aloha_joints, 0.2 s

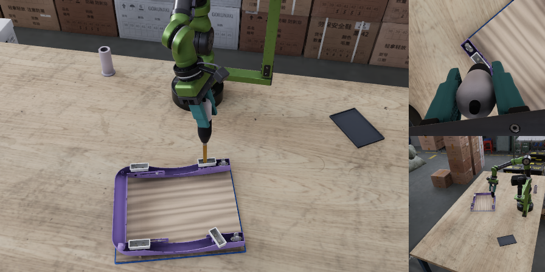R joints 6 -1 11 115 -1 74 78, 329 90 220, 6 30 -95, 97 -22 -1, 37. Camera 1114 230 961, -69 -13 -71, -18 98 0
[0.108, -0.022, 0.184, 2.006, -0.017, 1.286, 1.363, 0.40]

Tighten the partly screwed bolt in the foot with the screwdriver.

[0.095, -0.030, 0.197, 2.010, -0.015, 1.281, 1.391, 0.01]
